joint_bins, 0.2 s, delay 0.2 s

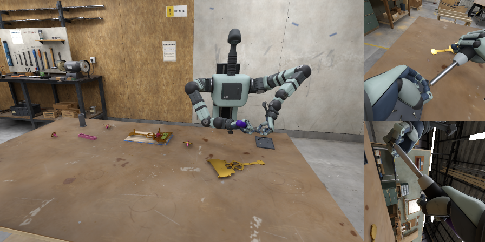R joints 101 17 29 87 -58 21 -110, 618 28 116, 77 46 -43, 1 68 74, 0, tips 29 54 86, 17 31 58, 5 30 57, -8 27 54. L joints 127 42 36 122 18 15 26, 499 104 70, 5 -77 -63, -85 -36 38, 0, tips 15 -32 90, 16 -43 92, 5 -38 53, -9 -36 47. Torso joints 602. Base. Camera 1568 -277 526, -94 -6 -34, -6 100 0

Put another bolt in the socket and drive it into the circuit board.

128 127 128 129 128 129 127 0 128 128 128 128 128 128 128 128 128 128 128 128 128 128 128 128 128 128 128 0 128 128 128 128 128 128 128 128 128 128 128 128 128 128 128 128
